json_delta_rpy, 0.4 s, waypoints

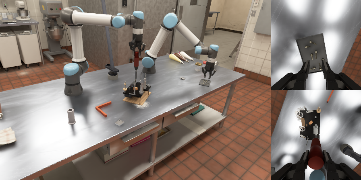R 346 4 345, -1 1 -100, -87 -49 0, 36. L 585 691 75, 0 0 -100, 97 24 0, 34. Camera 1461 -911 775, -68 56 -46, 62 79 4

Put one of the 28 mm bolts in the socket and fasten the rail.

{"right": {"position": {"x": -0.5, "y": 0.9, "z": -4.0}, "rotation": {"roll": 0.0, "pitch": -0.1, "yaw": 0.0}, "grip": 0.00}, "left": {"position": {"x": -0.2, "y": -0.1, "z": -0.2}, "rotation": {"roll": 0.0, "pitch": 0.0, "yaw": 0.1}}}
